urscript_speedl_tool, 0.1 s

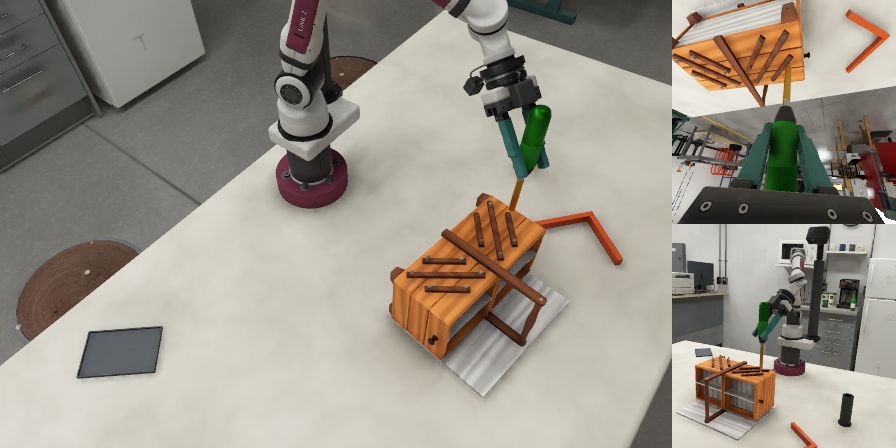R 283 621 609, 30 73 -61, 89 0 45, 32. Camera 921, -5 78 63, 100 6 0

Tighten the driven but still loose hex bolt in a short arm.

speedl(in_tool([0.000, 0.000, 0.000, 0.00, 0.00, 0.00]), a=5)
rq_move(250)
